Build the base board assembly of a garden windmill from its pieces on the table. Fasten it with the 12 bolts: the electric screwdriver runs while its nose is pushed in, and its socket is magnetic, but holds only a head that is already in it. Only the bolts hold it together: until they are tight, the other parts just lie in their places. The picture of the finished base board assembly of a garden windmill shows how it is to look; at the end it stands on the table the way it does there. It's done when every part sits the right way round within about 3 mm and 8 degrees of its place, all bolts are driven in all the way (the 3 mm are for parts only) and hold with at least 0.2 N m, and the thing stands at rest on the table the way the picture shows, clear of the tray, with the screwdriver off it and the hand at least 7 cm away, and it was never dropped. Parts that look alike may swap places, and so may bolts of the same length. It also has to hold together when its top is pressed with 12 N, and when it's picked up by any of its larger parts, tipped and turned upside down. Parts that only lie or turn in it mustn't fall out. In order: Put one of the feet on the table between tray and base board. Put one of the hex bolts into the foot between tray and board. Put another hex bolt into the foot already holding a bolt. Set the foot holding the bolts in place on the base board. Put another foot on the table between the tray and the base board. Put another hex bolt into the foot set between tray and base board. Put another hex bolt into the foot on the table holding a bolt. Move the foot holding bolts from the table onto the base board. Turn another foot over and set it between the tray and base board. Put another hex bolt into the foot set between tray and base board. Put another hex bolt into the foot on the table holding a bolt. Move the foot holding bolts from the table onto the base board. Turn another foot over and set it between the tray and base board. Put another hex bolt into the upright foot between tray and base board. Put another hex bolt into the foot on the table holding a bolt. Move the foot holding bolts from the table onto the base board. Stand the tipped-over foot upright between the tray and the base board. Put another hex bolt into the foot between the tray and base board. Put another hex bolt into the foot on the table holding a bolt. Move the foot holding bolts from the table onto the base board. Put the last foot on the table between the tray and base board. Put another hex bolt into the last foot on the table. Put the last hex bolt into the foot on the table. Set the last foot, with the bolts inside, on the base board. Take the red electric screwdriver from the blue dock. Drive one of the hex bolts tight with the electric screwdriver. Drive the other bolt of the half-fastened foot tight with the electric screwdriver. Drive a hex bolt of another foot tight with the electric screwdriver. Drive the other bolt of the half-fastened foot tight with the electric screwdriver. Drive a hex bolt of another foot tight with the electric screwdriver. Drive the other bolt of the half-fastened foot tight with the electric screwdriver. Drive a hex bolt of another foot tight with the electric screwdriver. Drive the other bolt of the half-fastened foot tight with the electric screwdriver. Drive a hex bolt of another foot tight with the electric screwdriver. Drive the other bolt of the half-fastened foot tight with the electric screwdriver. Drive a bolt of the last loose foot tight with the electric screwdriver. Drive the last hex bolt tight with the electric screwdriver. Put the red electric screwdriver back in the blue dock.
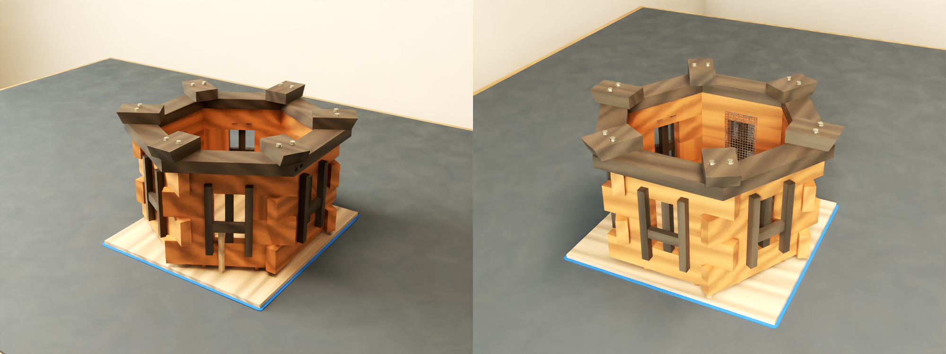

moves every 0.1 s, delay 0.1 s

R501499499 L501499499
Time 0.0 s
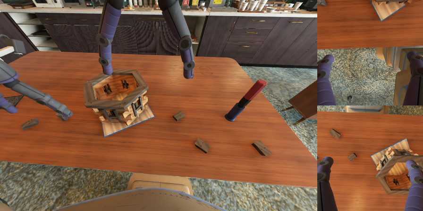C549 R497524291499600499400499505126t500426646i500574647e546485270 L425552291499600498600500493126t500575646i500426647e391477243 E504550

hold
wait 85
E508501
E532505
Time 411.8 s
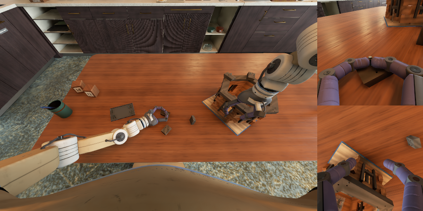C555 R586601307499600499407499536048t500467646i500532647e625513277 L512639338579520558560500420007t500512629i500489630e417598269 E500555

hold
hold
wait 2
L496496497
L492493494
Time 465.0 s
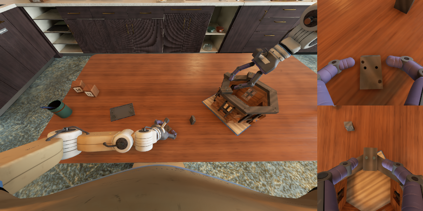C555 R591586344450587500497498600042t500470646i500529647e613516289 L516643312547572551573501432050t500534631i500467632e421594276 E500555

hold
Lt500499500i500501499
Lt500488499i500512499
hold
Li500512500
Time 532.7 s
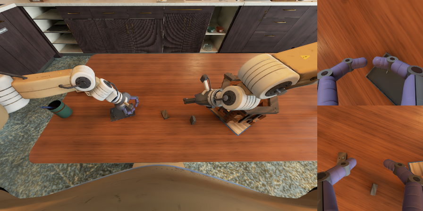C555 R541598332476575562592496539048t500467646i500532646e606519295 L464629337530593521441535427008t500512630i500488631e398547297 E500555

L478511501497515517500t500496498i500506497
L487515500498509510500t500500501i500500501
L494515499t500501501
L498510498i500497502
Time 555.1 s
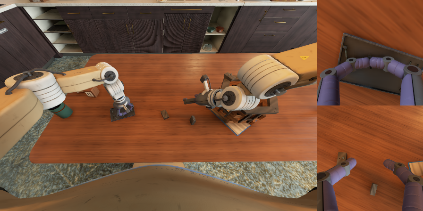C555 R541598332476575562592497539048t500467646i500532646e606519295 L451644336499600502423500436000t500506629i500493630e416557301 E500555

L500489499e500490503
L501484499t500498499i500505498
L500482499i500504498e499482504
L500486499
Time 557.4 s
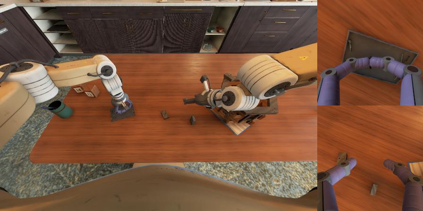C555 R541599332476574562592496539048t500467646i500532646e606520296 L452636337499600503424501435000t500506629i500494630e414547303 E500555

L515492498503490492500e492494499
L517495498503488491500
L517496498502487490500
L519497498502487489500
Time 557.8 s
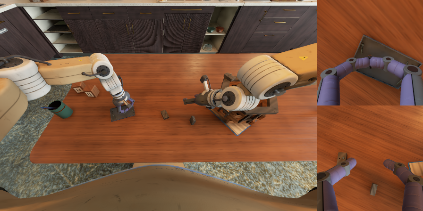C555 R541598332476574562592497540048t500467646i500532646e606520296 L458633337509599507435511425000t500506629i500494630e410547302 E500555

L519498497502488489500
L520497498502488489500
L520497498501488489500
L520498498501488489500
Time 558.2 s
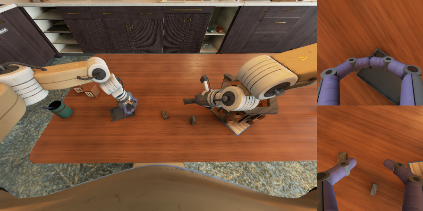C555 R541598332476575562592497540048t500467646i500532646e606520296 L467632336522597512451522415000t500506629i500494630e406551300 E500555

L519498498501488489500
L519498497500489489500
L519498497500489488500
L520498498500489488500
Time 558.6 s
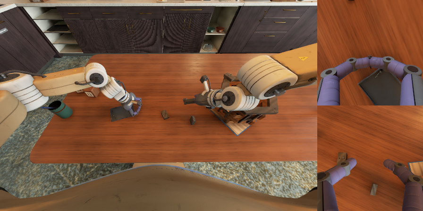C555 R541598332476575562592497539048t500467646i500532646e606520296 L476632336536592518472529408000t500506629i500494630e404556297 E500555

L519497498499488488500
L519497498499489488500
L520496498499489487500
L520496498498490487500
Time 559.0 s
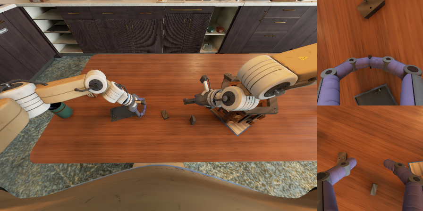C555 R541598332476575562592497540048t500467646i500532646e606520296 L483631336546586523490530405000t500506629i500494630e402562294 E500555

L519496499498490488500
L519498498498490487500
L519498498497491487500
L518498497497491487500
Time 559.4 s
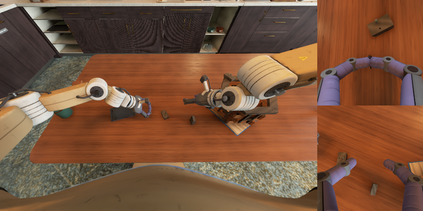C555 R541598332476575562592497539048t500467646i500532646e606520296 L492631335557578527509527404000t500506629i500494630e402569291 E500555

L520497497497491487500
L520498497496491487500
L519497499496492487500
L519498499496492486500i500505497
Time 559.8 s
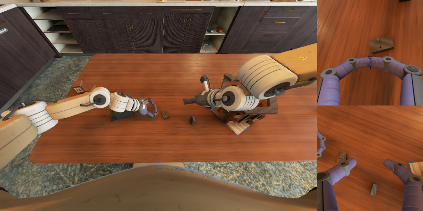C555 R541598332476575562592497539048t500467646i500532646e606520296 L501630335568567531527516405000t500506629i500494630e404576287 E500555

L519499499496492486500
L518501498495493486500
L516504497495493486500
L512509498497495490500
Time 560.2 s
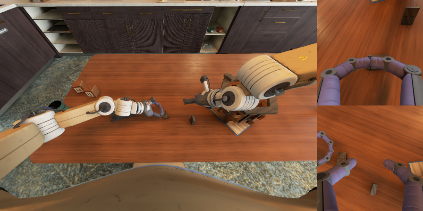C555 R541598332476575562592497539048t500467646i500532646e606520296 L508630335575557534538505408000t500506629i500494630e407583283 E500555

L509514499
L505513500500499499500
L502510498
L500504499e501500502
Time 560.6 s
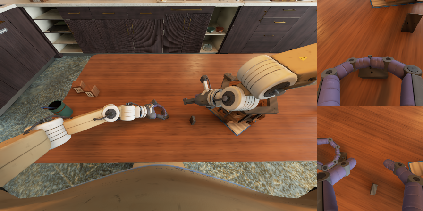C555 R541598332476575562592497539048t500467646i500532646e606520296 L512635335578552535541500409000t500506629i500494630e410587280 E500555

L500501499
hold
hold
hold
hold
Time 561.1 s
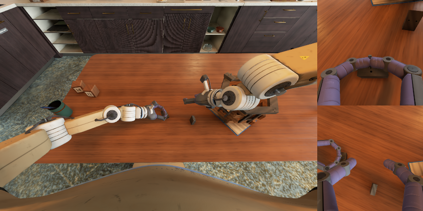C555 R541598332476574562592497539048t500467646i500532646e606519296 L512636335578552535541500409000t500506629i500494630e410586281 E500555

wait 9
L499500498
L498501497
L497502497
L498501498
L498500498
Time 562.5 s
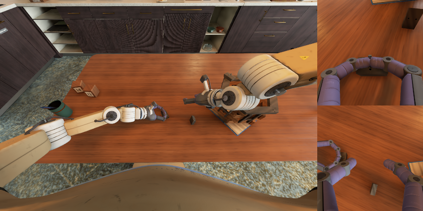C555 R541598332476574562592497539048t500467646i500532646e606519296 L511637334578552535541500409000t500506629i500494630e409587280 E500555

hold
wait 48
Lt500498499
L500500500
L501502501
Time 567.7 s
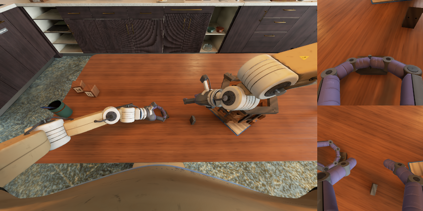C555 R541598332476574562592497539048t500467646i500532646e606519296 L511637334578552535541500409000t500506629i500494630e409587280 E500555

L501503500501500497500
L500501498502500495500
L498500498504500492500
L497500498505500491500
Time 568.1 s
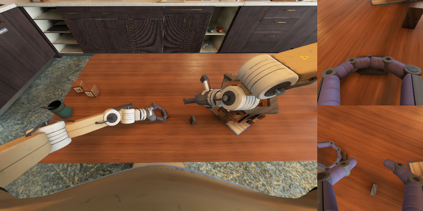C555 R541598332476574562592497539048t500467646i500532646e606519296 L511638334581546536541500409000t500506629i500494630e409589278 E500555

L497501498505500489500
L498501498505500488500
L498502498506500487500
L498502498506500486500t500498499i500504498
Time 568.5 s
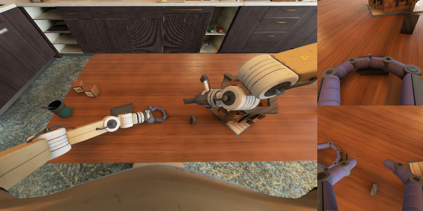C555 R541598332476575562592497540048t500467646i500532646e606519296 L510639334587530539541500409000t500506629i500494630e410593273 E500555

L498501498505500490500t500499499i500502498
Lt500504500i500497499
Lt500509501i500492500
Lt500509502i500491501
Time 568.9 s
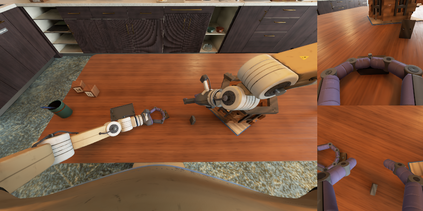C555 R541598332476575562592497539048t500467646i500532646e606519296 L510639334589520540541500409002t500510629i500492629e412595271 E500555

Lt500506500
Lt500502500i500496501
hold
hold
L497497498
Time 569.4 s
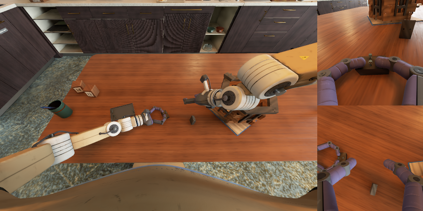C555 R541598332476574562592497539048t500467646i500532646e606519296 L510639334589520540541500409015t500516630i500485631e412595271 E500555

L493494496
R497501498 L490485495
R492505498499500499500 L489473495
R484512497497500499500 L482465496499500503500e468483503
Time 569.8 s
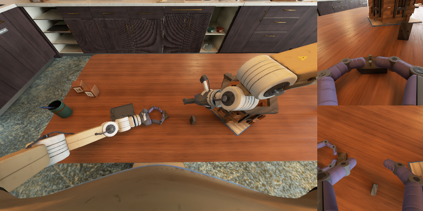C555 R539599332476575562592496540048t500467646i500532646e604520297 L507634332589520540541500409015t500516630i500485631e406594269 E500555

R475520496495500498500 L473462497497500507500
R467526495494500498500 L468463499495500509500
R462530495493500498500 L466463500495500510500
R461531495493500498500 L466463500495501510500
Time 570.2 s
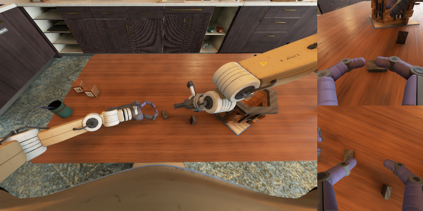C555 R527610331479581555592497540048t500467646i500532646e588525304 L495619332586533539542500409015t500516630i500485631e390582271 E500555

R462531494493500497500 L466461499495501511500
R469532494494500498500 L467463499495501510500
R477534494496500499500 L469465500496500510500
R488530495498500500500 L477473500497500508500
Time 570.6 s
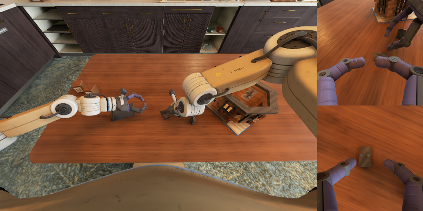C555 R514625329482586548592498540048t500467646i500532646e573536306 L481605332580547537542500409015t500516630i500485631e379568272 E500555

R496520497 L486481500497501505500e492478505
R500510499 L493488500498501502500
hold
R501500499500500500500
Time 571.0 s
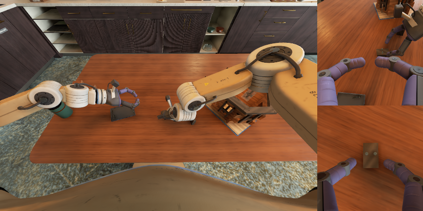C555 R513631328481586547592498540048t500467646i500532646e571541306 L476600332578552536542500409015t500516630i500485631e377562273 E500555

hold
hold
R501498499
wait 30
R500503500500498500500
R500508502500497500500
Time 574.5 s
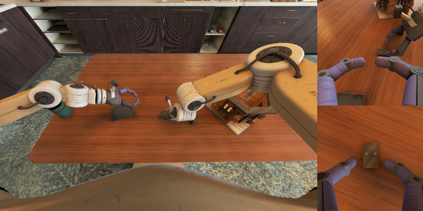C555 R513631329481586547591498541048t500467646i500532646e571541306 L476600332578552535541500409015t500516630i500485631e377562273 E500555

R499512505500497500500
R498513507
R497513506
R498511505500499501500
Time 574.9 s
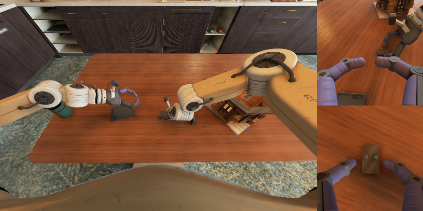C555 R511637331480586546590497543048t500467646i500532646e571545305 L476600332578552535541500409015t500516630i500485631e377562273 E500555

R499506502
hold
R501499499
Rt500503500i500497500
Rt500511500i500488500
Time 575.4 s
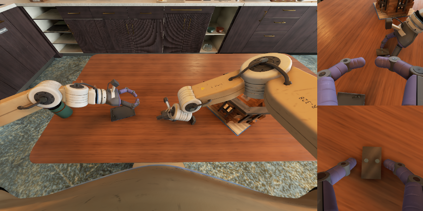C555 R511639332479586546590498544048t500467646i500532646e571546305 L476600332578552535541500409015t500516630i500485631e377562273 E500555

Rt500511500
Rt500511500i500488500
Rt500504499i500493498
Rt500513495i500478491
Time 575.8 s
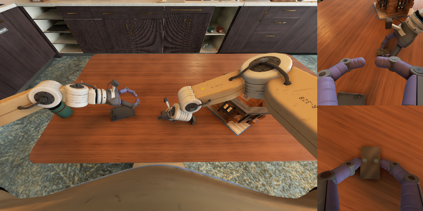C555 R511639332479586546590498544030t500477646i500523647e571546305 L476600332578552535541500409015t500516630i500485631e377562273 E500555

Rt500523489i500465482
Rt500525488i500464481
Rt500527488i500463481
Rt500526489
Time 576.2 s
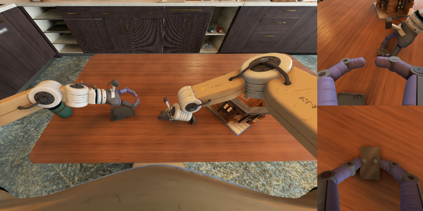C555 R511639332479586546590498544027t500478645i500522646e571546305 L476600332578552535541500409015t500516630i500485631e377562273 E500555

hold
hold
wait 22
R501498499
R501493499
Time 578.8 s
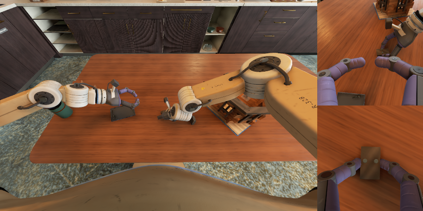C555 R511639332479586546590498544027t500478645i500522646e571546305 L476600332578552535541500409015t500516630i500485631e377562273 E500555

R502486499
R504477501500501500500
R507470504500503500500
R513468508500507500500
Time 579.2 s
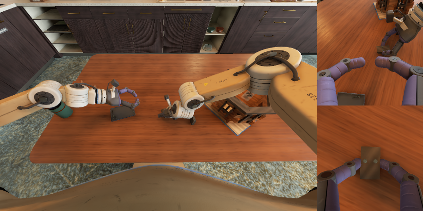C555 R512631333480586547591498542027t500478645i500522646e573540306 L476600332578552535541500409015t500516630i500485631e377562273 E500555

R518472513500511499500
R523475516500513499500
R526476517500514500500e509480499
R527476516500514500500
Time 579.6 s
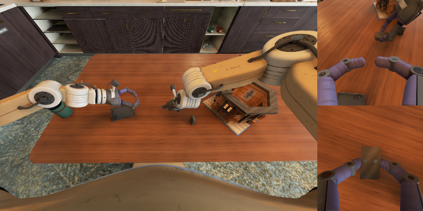C555 R521621340488586549597498526027t500478645i500522646e577533306 L476601332578552535541500409015t500516630i500485631e377562273 E500555

R525477516500513500500
R524478516500513500500
R523478516500514500500
R524477517500514499500
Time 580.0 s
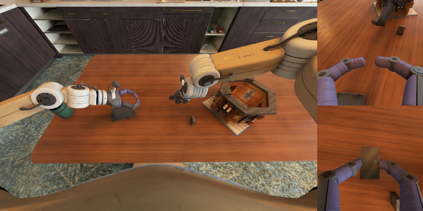C555 R533612348499586550600499505021t500481645i500519645e581527305 L476602332578552535541500409015t500516630i500485631e377563273 E500555

R525477517500513499500
R526477516500513500500
R527478515500514500500
R527479514500514500500e502485495
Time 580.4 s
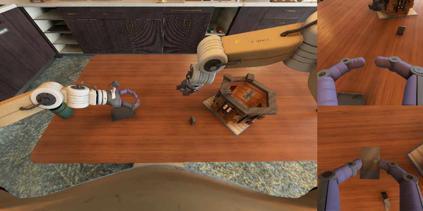C555 R543604354507587550599498488021t500481645i500519645e584522304 L476602332578552535541500409015t500516630i500485631e377562273 E500555

R527478514501513500500
R528477515500514499500e500485495
R528476515500514499500
R529480514500514500500
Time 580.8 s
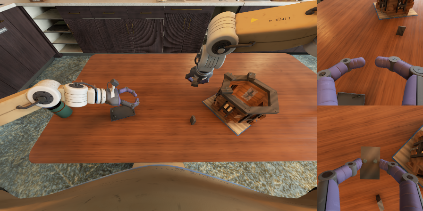C555 R554594360517586547595498469021t500481645i500519645e585514301 L476600332578552535541500409015t500516630i500485631e376562273 E500555

R529482511500513500500e499488496
R531481510500514500500
R532481508501514499500
R533483506501514499500
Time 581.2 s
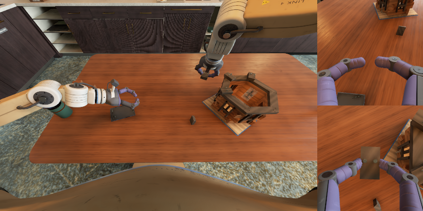C555 R567586365526586543587498451021t500481645i500519645e586509300 L476600332578552535541500409015t500516630i500485631e376562273 E500555

R533486505500514500500e500493498
R534488504500514500500i500466483
R535489503500514500500e499494498
R536492499500514500500
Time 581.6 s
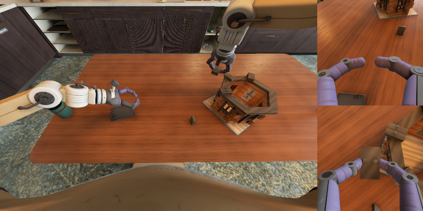C555 R581582367534587537576498434021t500481645i500519645e587507298 L476601332578552535541500409015t500516630i500485631e376562273 E500555

R536492498501513499500
R537494495500514499500
R537497494500514500500
R537500491500514500500
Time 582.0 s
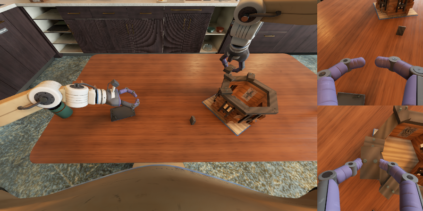C555 R598580365541587528559498420021t500481645i500519645e590507298 L476600332578552535541500409015t500516630i500485631e376562273 E500555

R537502489500514500500
R536503487500514499500
R535503487500513499500
R534503486500513499500t500523489i500465481
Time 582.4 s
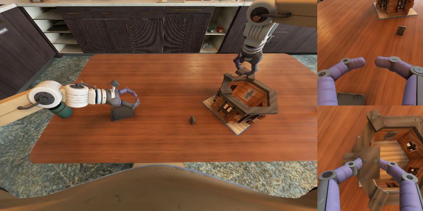C555 R611582361546586521545498411021t500481644i500519645e595509297 L476600332578552535541500409015t500516630i500485631e376562273 E500555

R535504485500514500500
R535505484501514500500
R534506483500513500500
R534507483500513500500
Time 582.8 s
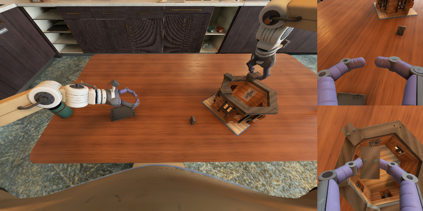C555 R628585354549587510524498403021t500481644i500519645e601512295 L476600332578552535541500409015t500516630i500485631e376562273 E500555

R532507483500513499500
R530508484500514499500
R529511485500514499500
R521513489500509499500
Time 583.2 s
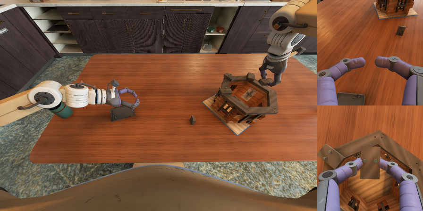C555 R639589348551586502507498400021t500481644i500519645e604516295 L476600332578552535541500409015t500516630i500485631e376562273 E500555

R510513493
R502508496
R500503497501500500500
hold
